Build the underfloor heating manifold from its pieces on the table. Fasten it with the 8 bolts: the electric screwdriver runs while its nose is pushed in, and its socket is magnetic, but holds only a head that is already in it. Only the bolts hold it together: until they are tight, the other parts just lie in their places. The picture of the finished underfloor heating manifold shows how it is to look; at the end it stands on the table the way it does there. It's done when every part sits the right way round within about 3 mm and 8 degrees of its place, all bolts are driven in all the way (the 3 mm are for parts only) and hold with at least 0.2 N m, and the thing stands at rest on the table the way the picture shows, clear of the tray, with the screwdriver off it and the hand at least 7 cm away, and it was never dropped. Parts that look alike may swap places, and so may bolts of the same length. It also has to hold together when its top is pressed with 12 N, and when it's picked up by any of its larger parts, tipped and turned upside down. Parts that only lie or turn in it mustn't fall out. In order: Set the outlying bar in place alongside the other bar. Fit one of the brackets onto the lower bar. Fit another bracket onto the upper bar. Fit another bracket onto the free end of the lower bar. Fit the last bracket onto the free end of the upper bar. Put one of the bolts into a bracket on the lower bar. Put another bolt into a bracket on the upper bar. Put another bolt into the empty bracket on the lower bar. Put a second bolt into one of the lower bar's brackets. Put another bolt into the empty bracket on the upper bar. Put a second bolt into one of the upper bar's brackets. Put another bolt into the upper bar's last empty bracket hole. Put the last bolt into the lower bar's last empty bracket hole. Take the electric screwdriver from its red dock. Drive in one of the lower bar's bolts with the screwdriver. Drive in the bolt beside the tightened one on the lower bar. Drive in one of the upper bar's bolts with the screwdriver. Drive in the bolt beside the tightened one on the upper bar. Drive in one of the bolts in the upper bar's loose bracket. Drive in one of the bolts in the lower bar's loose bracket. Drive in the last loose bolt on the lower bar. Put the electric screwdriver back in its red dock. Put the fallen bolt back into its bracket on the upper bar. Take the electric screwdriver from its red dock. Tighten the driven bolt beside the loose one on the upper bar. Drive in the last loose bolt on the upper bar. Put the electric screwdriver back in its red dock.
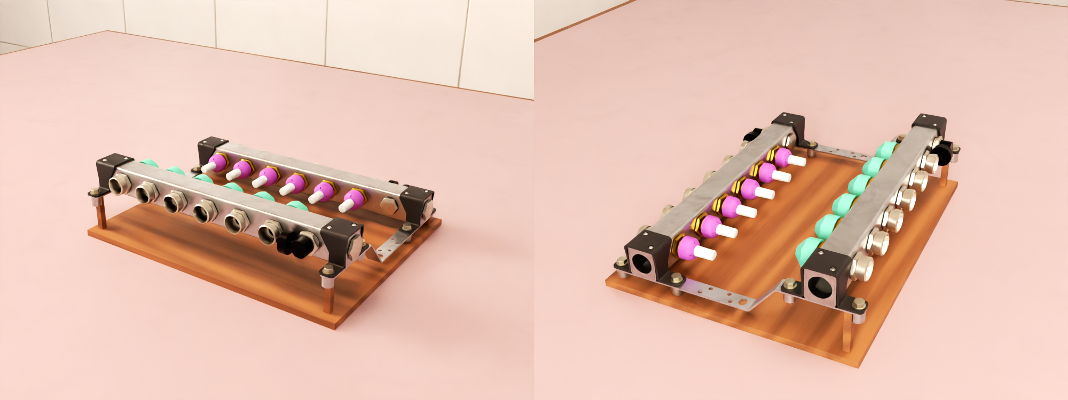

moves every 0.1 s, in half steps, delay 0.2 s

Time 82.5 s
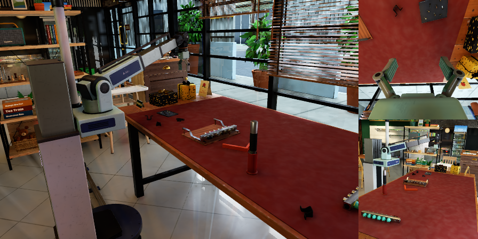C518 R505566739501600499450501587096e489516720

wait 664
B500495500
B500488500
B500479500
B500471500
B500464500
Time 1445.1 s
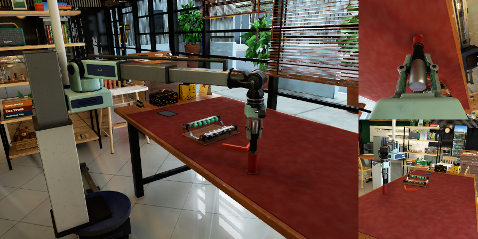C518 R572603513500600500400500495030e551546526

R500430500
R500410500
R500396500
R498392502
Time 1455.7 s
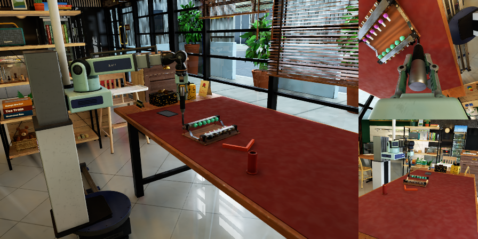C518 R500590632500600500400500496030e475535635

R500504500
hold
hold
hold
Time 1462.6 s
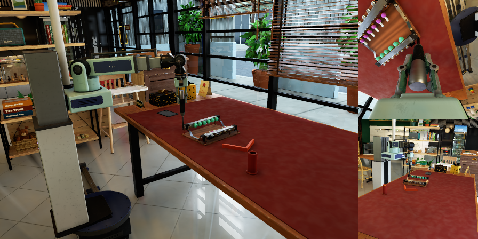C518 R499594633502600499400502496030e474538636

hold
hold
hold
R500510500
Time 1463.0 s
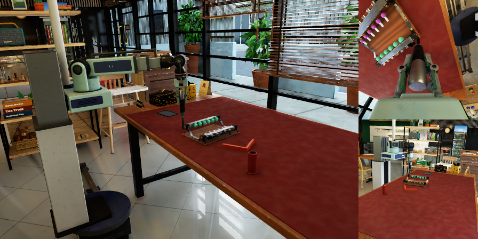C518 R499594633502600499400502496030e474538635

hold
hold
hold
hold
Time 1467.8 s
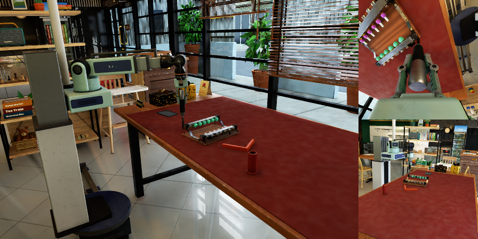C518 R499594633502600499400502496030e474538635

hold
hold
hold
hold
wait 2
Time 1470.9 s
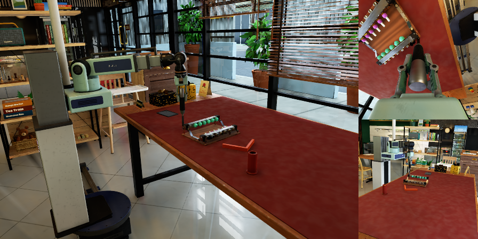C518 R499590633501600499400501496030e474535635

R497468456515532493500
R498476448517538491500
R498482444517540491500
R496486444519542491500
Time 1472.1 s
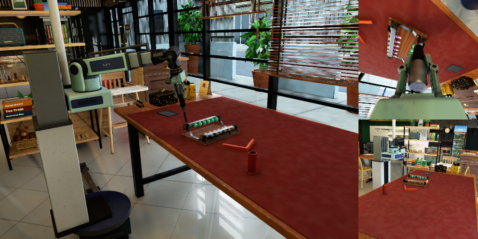C518 R498582612515597518412505547030e466529610

hold
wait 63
R502502500502506502500
R504510500506514504500
R506516498508522507500
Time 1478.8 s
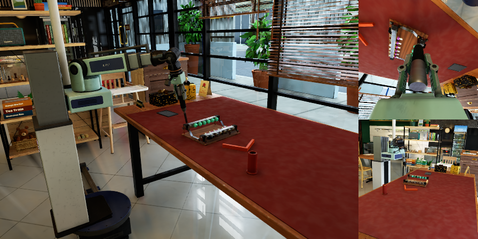C518 R498583611516597519413505549030e466530608

R504518498508526507500
R504518496508528507500
R504518498508528507500
R504518498507528509500
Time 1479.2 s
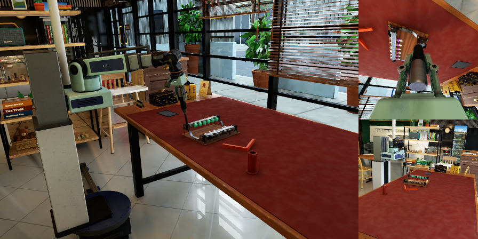C518 R499585611515597520418501557030e467532608

R504516500507530509500
R504518502508524507500
R502520504
R502520504502508502500
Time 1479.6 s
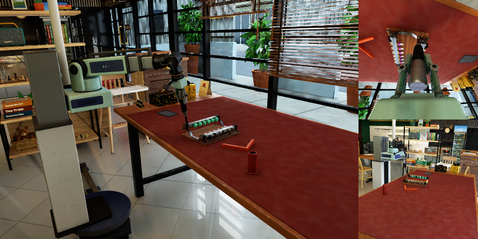C518 R500588611515596522429495571030e468535606

R502516504
R502510502
R502508502
hold
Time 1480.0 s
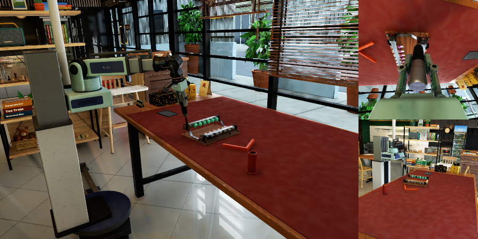C518 R500591611515596523433493574030e469538607

hold
hold
hold
hold
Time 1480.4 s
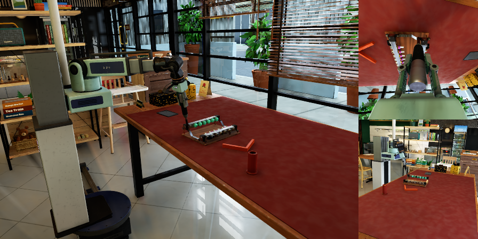C518 R500593611515596523433493574030e469539607

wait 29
R502498500
R504498500500500502500
hold
hold
hold
hold
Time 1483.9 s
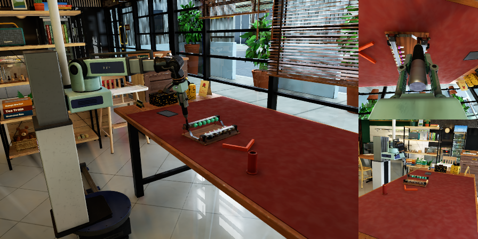C518 R501593612514596522433492574030e470538607

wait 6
R500500500
R500504500
R500506502
R500506502
hold
hold
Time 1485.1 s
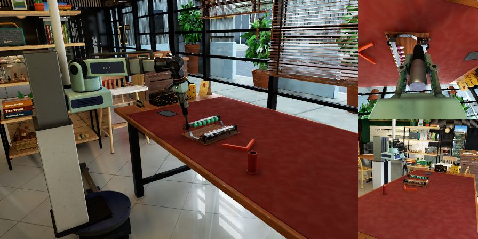C518 R501593612514596522433492574030e470539607

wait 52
R498496500
R502494504498500502500
R503492510494500506500
R507492515489500507500
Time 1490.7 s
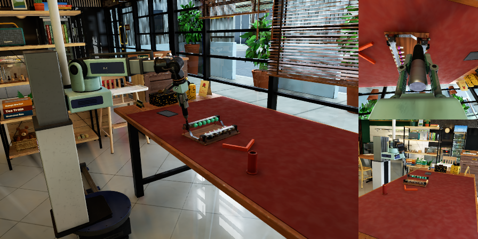C518 R501594612514596523433492574030e470539607

R507494517487500507500
R507494519487500507500
R507494517489500507500
R509494517489500507500
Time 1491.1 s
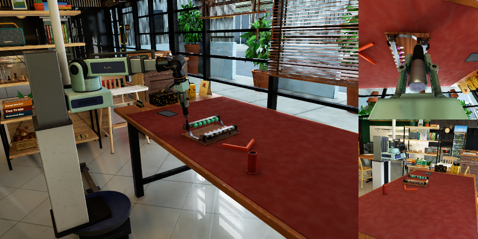C518 R502593614511598517434494575030e473538612

R511494517489500507500
R511496519487500507500
R509496521485500507500
R509496521485500507500
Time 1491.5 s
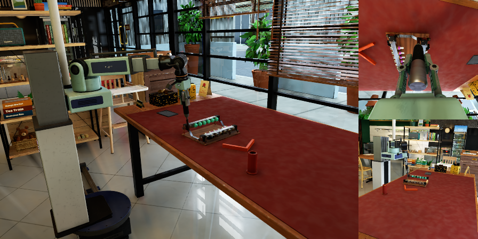C518 R504592617508599511434497575030e476537617

R511496521487500507500
R511498517489500509500
R511498513491500507500
R507498509494500506500
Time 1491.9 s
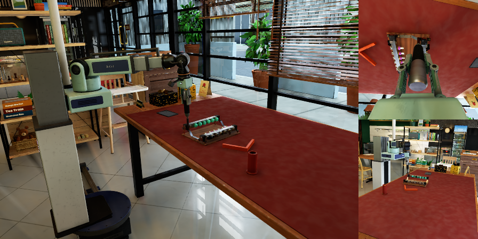C518 R505592620505600504434500575030e478536622

hold
hold
hold
hold
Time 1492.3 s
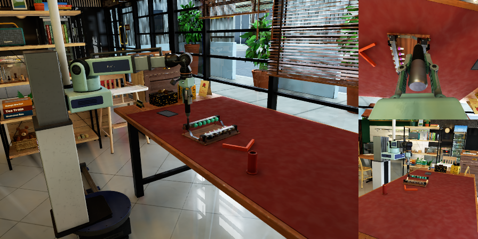C518 R506592621501600500434501575030e481536625

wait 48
R500500500
R500502500
R500504500
hold
R500502500
R500498500
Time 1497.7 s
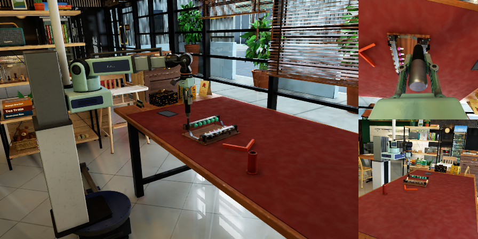C518 R507592621501600500434501575030e482536625

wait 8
R500500500
R500502500
R500506500
R500508500
hold
R500508500
R500508500
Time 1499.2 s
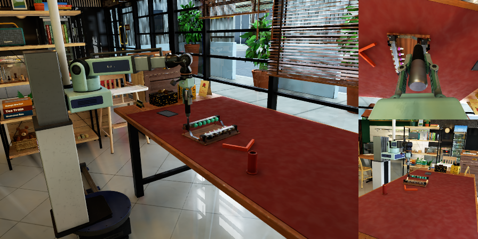C518 R507593621501600500434501575030e482537625

hold
R500508500
R500508500
hold
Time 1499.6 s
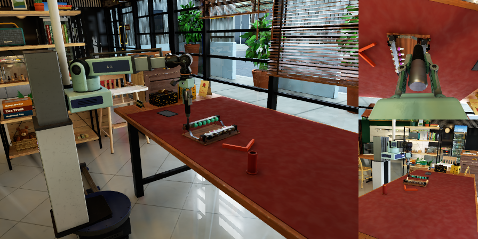C518 R507593622501600500434501575030e482537625

R500506500
R500504500
hold
hold
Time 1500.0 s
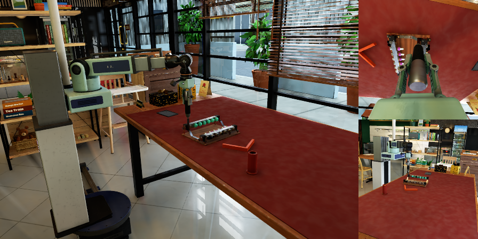C518 R506593622501600500434501575030e482537625

hold
hold
hold
hold
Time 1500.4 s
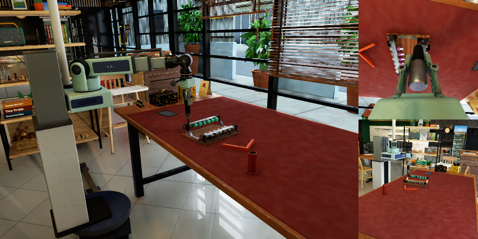C518 R506593622501600500434501575030e482537625

hold
hold
hold
hold
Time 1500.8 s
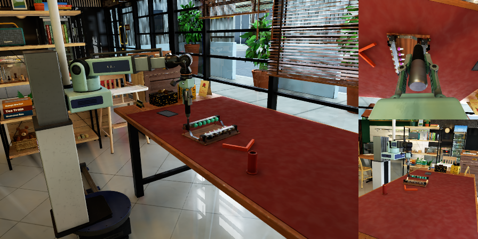C518 R507593622501600500434501575030e482537625

R500506500
hold
R500508500
R500510500
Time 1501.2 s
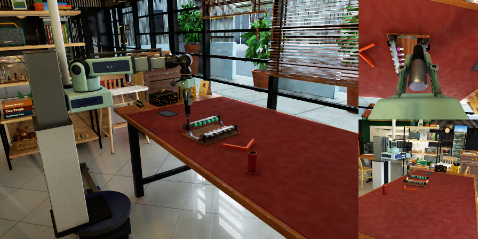C518 R506593622501600500434501575030e482537625

hold
R500510500
hold
hold
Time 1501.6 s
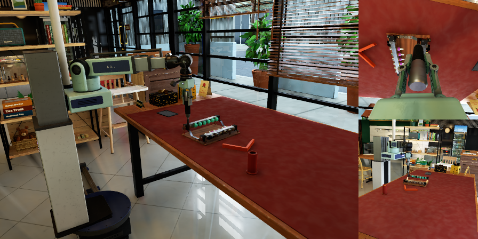C518 R506594622501600500434501575030e482538625

hold
R500508500
hold
R500508500
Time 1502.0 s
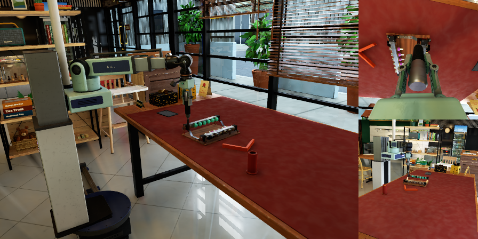C518 R506594622501600500434501575030e482538625

hold
R500508500
hold
R500508500
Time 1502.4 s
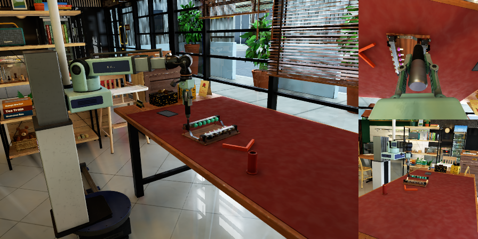C518 R506594622501600500434501575030e482538625

hold
R500510500
hold
hold
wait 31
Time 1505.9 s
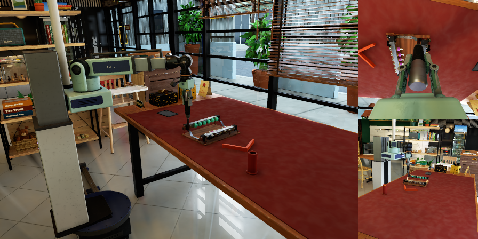C518 R506594622501600500434501575030e482538625

hold
hold
hold
hold
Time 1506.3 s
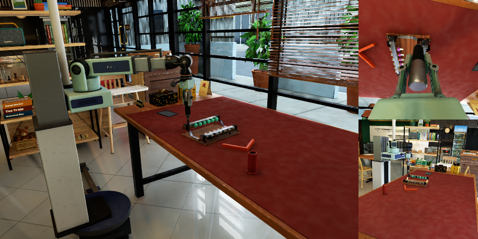C518 R506594622501600500434501575030e482538625

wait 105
R500508500
R500496500
R500480500
R500458500
R500440498
R507424488
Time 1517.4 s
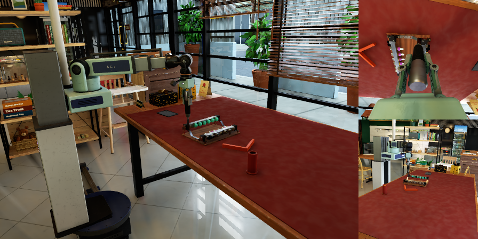C518 R507593622501600500434501575030e482537625

R516424473
R532432446
R550440417
R564452394
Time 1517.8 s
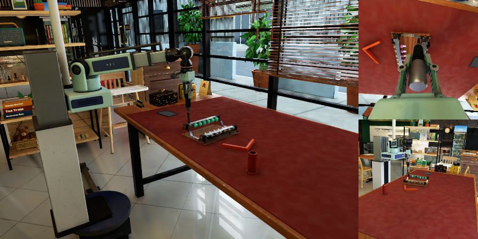C518 R509581618501600500434501575030e484527622

R575462381
R577472373
R577480371
R577484369
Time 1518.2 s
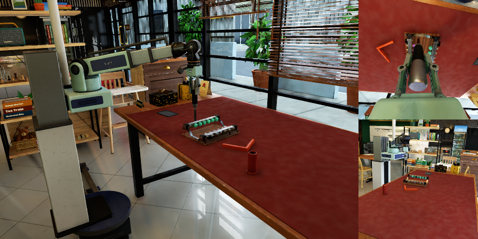C518 R518574603501600500434500575030e492522611

R577488369498500500500
R577490371
R577492371
R577490371
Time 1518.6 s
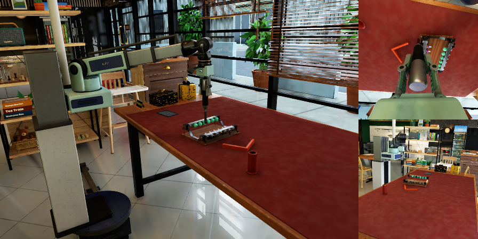C518 R531572580501600500434500575030e509519589

R577490371
R577490369
R577490371
R577492369
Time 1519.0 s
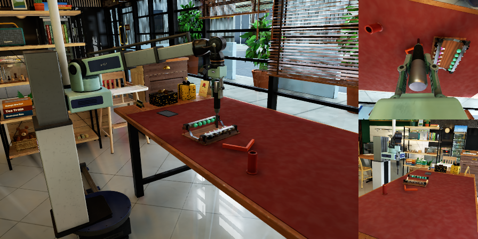C518 R542571562500600500434500575030e518518575

R579492371
R579496369498500500500
R579500369
R575508373
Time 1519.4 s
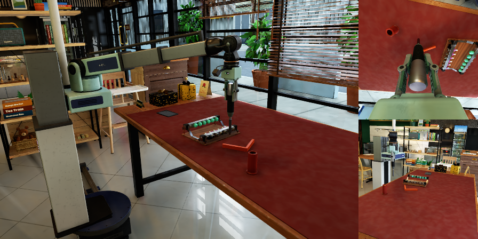C518 R555570542500600500434500575030e531516556

R571516381
R559528400
R546538421
R530542448
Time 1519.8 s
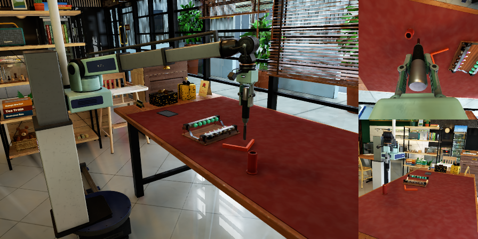C518 R568572520500600499434501575030e547518533

R516542469
R507532484
hold
hold
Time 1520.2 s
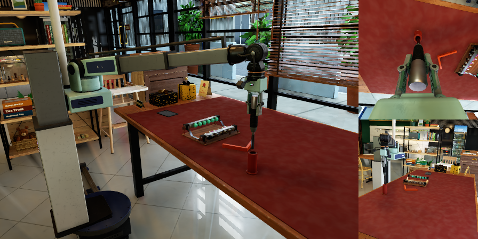C518 R571578513500600499434501575030e550523527

hold
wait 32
R500502502
R500512502
R500522502
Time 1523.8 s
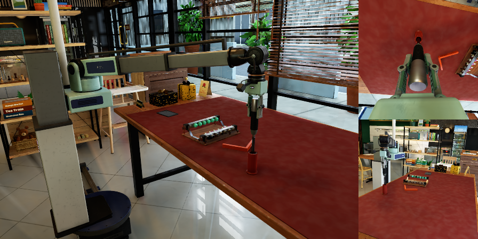C518 R572580513500600499434501575030e551525527

R500528502
R502536502
R502548500
R500558500
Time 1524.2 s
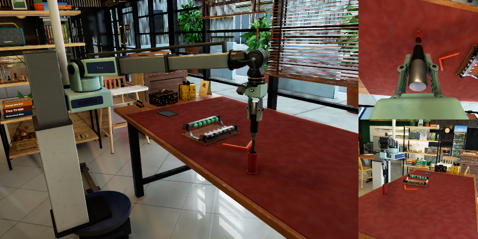C518 R572584513500600499434501575030e551528527

R500564500
R498562500
R500558500
R500548500
